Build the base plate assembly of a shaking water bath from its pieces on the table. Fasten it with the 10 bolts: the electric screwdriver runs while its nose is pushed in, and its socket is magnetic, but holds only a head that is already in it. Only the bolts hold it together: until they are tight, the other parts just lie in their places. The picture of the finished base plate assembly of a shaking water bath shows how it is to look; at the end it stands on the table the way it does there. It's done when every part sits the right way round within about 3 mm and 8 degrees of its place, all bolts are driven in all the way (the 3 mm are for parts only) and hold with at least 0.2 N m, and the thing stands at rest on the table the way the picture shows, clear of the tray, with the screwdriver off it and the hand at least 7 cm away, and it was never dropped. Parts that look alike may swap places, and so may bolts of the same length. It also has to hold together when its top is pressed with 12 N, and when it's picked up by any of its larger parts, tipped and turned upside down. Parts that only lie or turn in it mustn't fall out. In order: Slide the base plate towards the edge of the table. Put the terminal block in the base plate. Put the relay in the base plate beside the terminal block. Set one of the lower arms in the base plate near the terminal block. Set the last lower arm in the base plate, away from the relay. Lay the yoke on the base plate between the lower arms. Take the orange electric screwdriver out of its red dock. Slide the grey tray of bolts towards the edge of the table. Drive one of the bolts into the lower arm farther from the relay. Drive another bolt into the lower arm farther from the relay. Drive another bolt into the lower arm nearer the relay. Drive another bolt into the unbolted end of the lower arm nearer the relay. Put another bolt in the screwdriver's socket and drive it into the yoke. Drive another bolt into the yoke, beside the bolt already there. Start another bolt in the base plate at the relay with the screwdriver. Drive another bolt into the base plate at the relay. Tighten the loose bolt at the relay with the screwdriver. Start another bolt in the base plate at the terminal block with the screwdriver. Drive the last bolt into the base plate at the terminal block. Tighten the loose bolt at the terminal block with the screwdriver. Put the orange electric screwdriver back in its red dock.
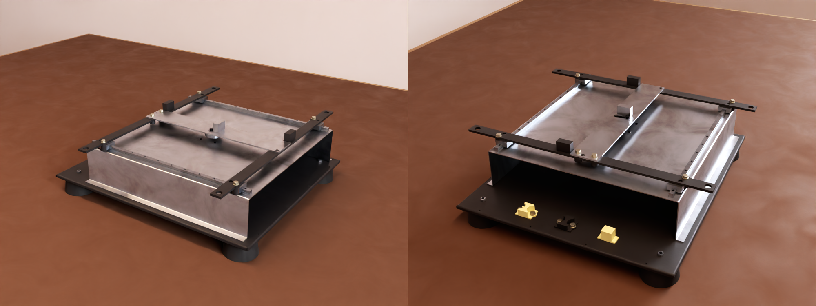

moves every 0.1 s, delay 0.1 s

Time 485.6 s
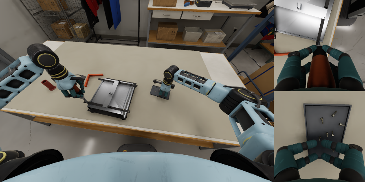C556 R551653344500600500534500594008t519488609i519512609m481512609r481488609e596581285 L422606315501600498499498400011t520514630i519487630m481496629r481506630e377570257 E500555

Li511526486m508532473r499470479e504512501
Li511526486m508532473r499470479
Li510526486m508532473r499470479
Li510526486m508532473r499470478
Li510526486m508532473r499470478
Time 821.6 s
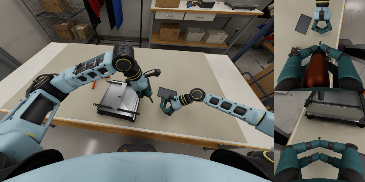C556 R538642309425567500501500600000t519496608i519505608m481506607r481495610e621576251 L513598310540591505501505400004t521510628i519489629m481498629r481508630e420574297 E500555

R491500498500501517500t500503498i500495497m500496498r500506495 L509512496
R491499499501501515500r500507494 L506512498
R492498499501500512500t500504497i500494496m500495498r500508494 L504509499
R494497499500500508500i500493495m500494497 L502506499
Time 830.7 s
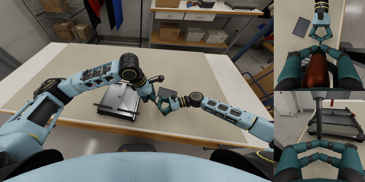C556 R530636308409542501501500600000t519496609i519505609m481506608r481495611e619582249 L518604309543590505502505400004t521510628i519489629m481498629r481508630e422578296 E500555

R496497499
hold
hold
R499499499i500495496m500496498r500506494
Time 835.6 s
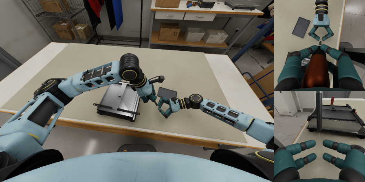C556 R533641308409542501501500600013t519485609i519515609m481515609r481485609e618584249 L518604309543590505502505400004t521510628i519489629m481498629r481508630e422578296 E500555

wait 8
Rt500501500i500499500m500499500r500501500
R500499499500500499500i500497499m500498499r500502499 L498496499
R502499499500500496500t500505497i500492495m500492495r500507495 L497493499
R505497499500500491500t500508494i500487491m500487491r500513491 L493487502
R508496499500500485500t500510493i500486490m500486490r500514490 L489482507500500501500
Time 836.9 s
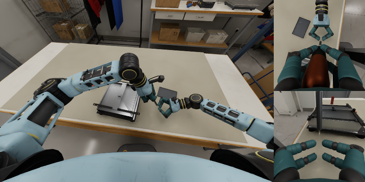C556 R533641308410543501501500600009t519487608i519512608m481513608r481487608e619583249 L518603309543590505501505400004t521510628i519489629m481498629r481508630e422578296 E500555

R512494499500500479500t500507496i500491494m500491494r500510494 L484480515500500503500
R516494500500499474500t500496505i500508506m500506506r500494506 L478482524500500505500
R518494500500500471500t500495505 L474486535500500508500
R519495500500501469500 L471490545500500509500e498480505
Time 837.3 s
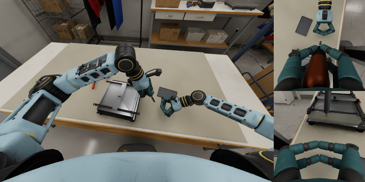C556 R537641308421562501501500600000t519492606i519505604m481506605r481494604e621577250 L513598313541591505501505400004t521510628i519489629m481498629r481508630e420574297 E500555

R520495503500505469500m500503502 L471494550501500510500
R522496508499510470500e499491511 L472496551501500510500
R524499517498519473500 L472497549501500511500
R526503525496527477500 L472497547501500511500
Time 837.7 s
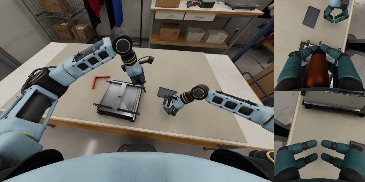C556 R545640309448586503506500600008t519488609i519512609m481511609r481489609e622572252 L503595330530595505500505400004t521510628i519489629m481498629r481508630e420568298 E500555

R527507533495534481500 L470497547501500511500
R529508539494539483500 L468497549501500511500
R530509544493543485500 L468498549501500511500
R531508547491546486500 L470500547501500510500
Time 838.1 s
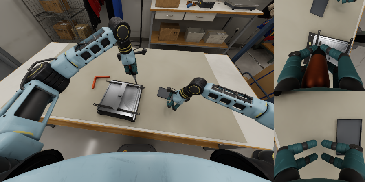C556 R556642320474596511542501591008t519488609i519512609m481512609r481489609e620573257 L493595347518598504500504400004t521510628i519489629m481498629r481508630e425563300 E500555

R529508546490545488500 L474505541502500509500
R526509542489542489500 L477512534502500508500
R521513534490535492500e473509533 L482521525502500506500
R517517526492527494500 L489531516502500504500
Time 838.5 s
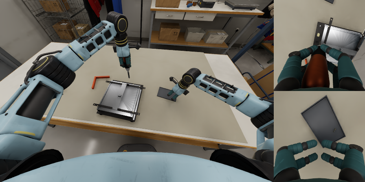C556 R567645336494600508582501557008t519488609i519512609m481512609r481489609e612578268 L484597362507600504499504400004t521510628i519489629m481498629r481508630e432558302 E500555

R512521517495518496500 L494537509
R507523509497510498500 L498537504
R503521503499505499500 L499532501501500501500
R500516499 L499526499e504508499
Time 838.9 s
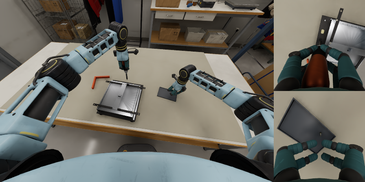C556 R573652343500600500594500534008t519488609i519512609m481512609r481489609e605581275 L481609367503600505499505400004t521510628i519489629m481498629r481508630e435562302 E500555

R500509498 L499518498
L499509498
R499501499
L499500498
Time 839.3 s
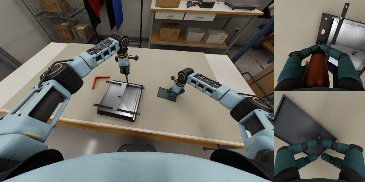C556 R573657344501600500595500532008t519488609i519512609m481512609r481489609e604583276 L481617367503600505499506400004t521510628i519489629m481498629r481508630e435565301 E500555

hold
hold
hold
hold
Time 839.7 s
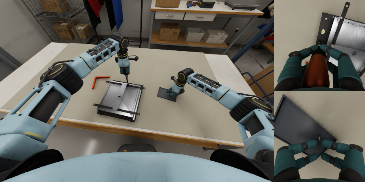C556 R573657344500600500595500532008t519488609i519512609m481512609r481489609e604583276 L481618367503600506499506400004t521510628i519489629m481498629r481508630e435565301 E500555

hold
hold
hold
hold
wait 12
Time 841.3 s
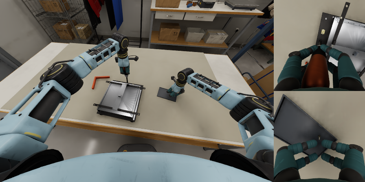C556 R573657344500600500595500532008t519488609i519512609m481512609r481489609e604583276 L481618367503600506499506400004t521510628i519489629m481498629r481508630e435565301 E500555

hold
hold
hold
hold
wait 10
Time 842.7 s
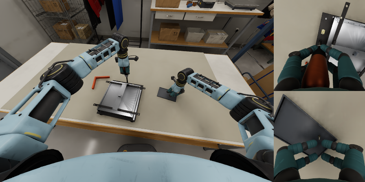C556 R573657344500600500595500532008t519488609i519512609m481512609r481489609e604583276 L481618367503600506499506400004t521510628i519489629m481498629r481508630e435565301 E500555

hold
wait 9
L500500498
L500502498
L501505498
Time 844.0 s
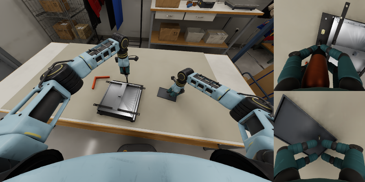C556 R573657344500600500595500532008t519488609i519512609m481512609r481489609e604583276 L481618367503600506499506400004t521510628i519489629m481498629r481508630e435565301 E500555

L502506499
L501505498
L500503498
L498502498
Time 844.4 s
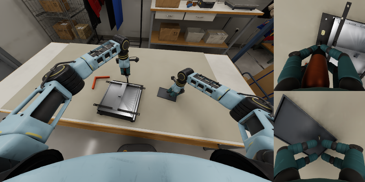C556 R573657344500600500595500532008t519488609i519512609m481512609r481489609e604583276 L482620367503600506498506400004t521510628i519489629m481498629r481508630e436566301 E500555

L498501498
hold
L499499498
hold
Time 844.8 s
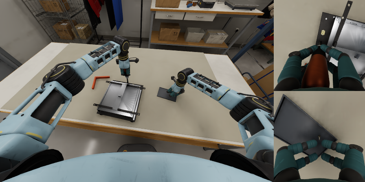C556 R573657344500600500595500532008t519488609i519512609m481512609r481489609e604583276 L482621367503600506499506400004t521510628i519489629m481498629r481508630e436567301 E500555

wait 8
L499499498
hold
L499500497
L499501497
L499502497
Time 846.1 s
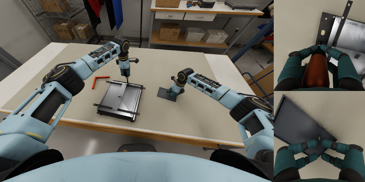C556 R573657344500600500595500532008t519488609i519512609m481512609r481489609e604583276 L482622367503600506499506400004t521510628i519489629m481498629r481508630e436567301 E500555

L499502498
L499502498
hold
hold
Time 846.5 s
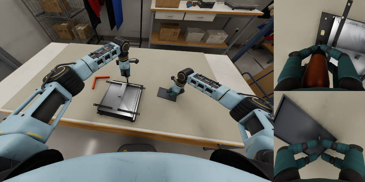C556 R573657344500600500595500532008t519488609i519512609m481512609r481489609e604583276 L482622367503600506499506400004t521510628i519489629m481498629r481508630e435568301 E500555

L499501499
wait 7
L499499499
L499497499
L499496500
L499496499
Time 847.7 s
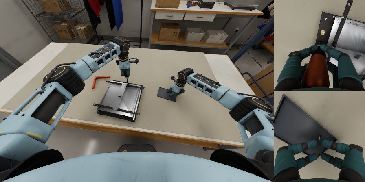C556 R573657344500600500595500532008t519488609i519512609m481512609r481489609e604583276 L482622367503600506499506400004t521510628i519489629m481498629r481508630e436568301 E500555

hold
L499499497
L499502498
L500503499
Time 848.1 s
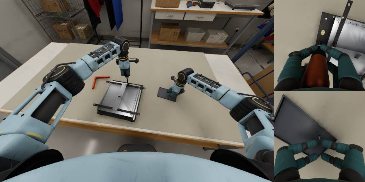C556 R573657344500600500595500532008t519488609i519512609m481512609r481489609e604583276 L482622367503600506499506400004t521510628i519489629m481498629r481508630e436567301 E500555

L500502499
hold
hold
hold
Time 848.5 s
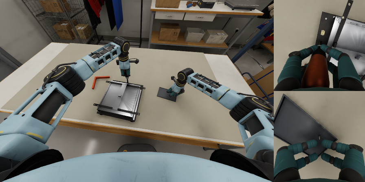C556 R573657344500600500595500532008t519488609i519512609m481512609r481489609e604583276 L482622367502600506498506400004t521510628i519489629m481498629r481508630e436568301 E500555

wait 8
L499499499
L499495499
L497491498
L496487498
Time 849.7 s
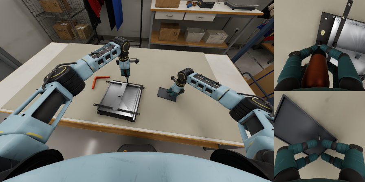C556 R573657344500600500595500532008t519488609i519512609m481512609r481489609e604583276 L482622367502600506498506400004t521510628i519489629m481498629r481508630e436568301 E500555

L495486497
L496489497
L497493498
hold
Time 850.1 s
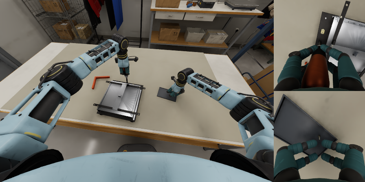C556 R573657344500600500595500532008t519488609i519512609m481512609r481489609e604583276 L481618367503600506499506400004t521510628i519489629m481498629r481508630e434566301 E500555

hold
hold
hold
hold
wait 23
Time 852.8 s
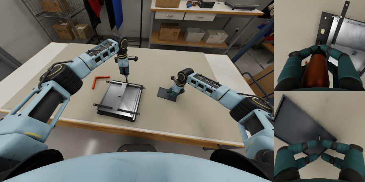C556 R573657344500600500595500532008t519488609i519512609m481512609r481489609e604583276 L480618367503600506499506400004t521510628i519489629m481498629r481508630e434566301 E500555

hold
hold
hold
hold
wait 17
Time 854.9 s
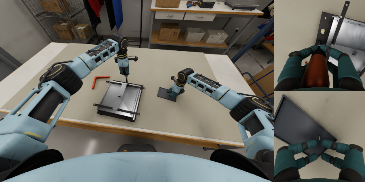C556 R573657344500600500595500532008t519488609i519512609m481512609r481489609e604583276 L480618367503600506499506400004t521510628i519489629m481498629r481508630e434566301 E500555

hold
hold
hold
hold
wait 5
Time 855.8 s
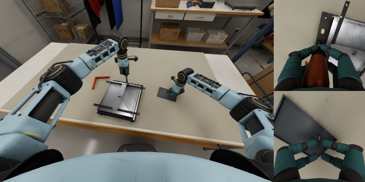C556 R573657344500600500595500532008t519488609i519512609m481512609r481489609e604583276 L480618367503600506499506400004t521510628i519489629m481498629r481508630e434566301 E500555

hold
hold
hold
hold
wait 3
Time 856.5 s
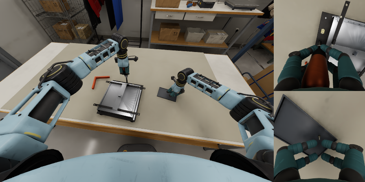C556 R573657344500600500595500532008t519488609i519512609m481512609r481489609e604583276 L480618367503600506499506400004t521510628i519489629m481498629r481508630e434566301 E500555

hold
hold
hold
hold
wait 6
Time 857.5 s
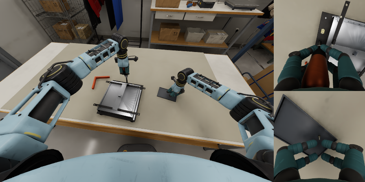C556 R573657344500600500595500532008t519488609i519512609m481512609r481489609e604583276 L480618367503600506499506400004t521510628i519489629m481498629r481508630e434566301 E500555

hold
hold
hold
hold
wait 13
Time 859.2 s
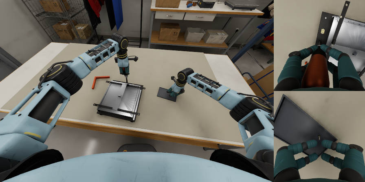C556 R573657344500600500595500532008t519488609i519512609m481512609r481489609e604583276 L480618367503600506499506400004t521510628i519489629m481498629r481508630e434566301 E500555

hold
hold
hold
hold
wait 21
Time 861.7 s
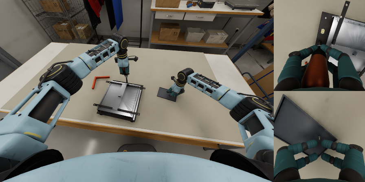C556 R573657344500600500595500532008t519488609i519512609m481512609r481489609e604583276 L480618367503600506499506400004t521510628i519489629m481498629r481508630e434566301 E500555

hold
hold
hold
hold
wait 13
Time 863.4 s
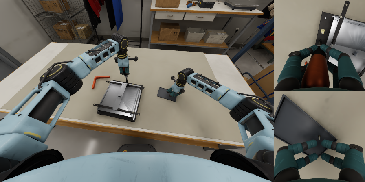C556 R573657344500600500595500532008t519488609i519512609m481512609r481489609e604583276 L480618367503600506499506400004t521510628i519489629m481498629r481508630e434566301 E500555

hold
hold
hold
hold
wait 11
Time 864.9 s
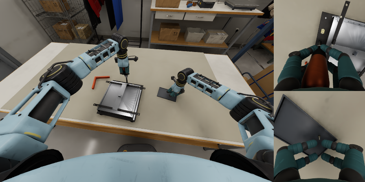C556 R573657344500600500595500532008t519488609i519512609m481512609r481489609e604583276 L480618367503600506499506400004t521510628i519489629m481498629r481508630e434566301 E500555

hold
hold
hold
hold
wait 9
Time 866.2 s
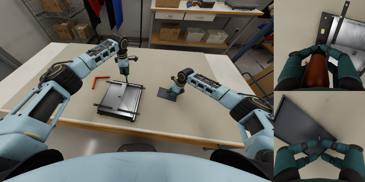C556 R573657344500600500595500532008t519488609i519512609m481512609r481489609e604583276 L480618367503600506499506400004t521510628i519489629m481498629r481508630e434566301 E500555

hold
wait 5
L500499498
L501501499
L502503499
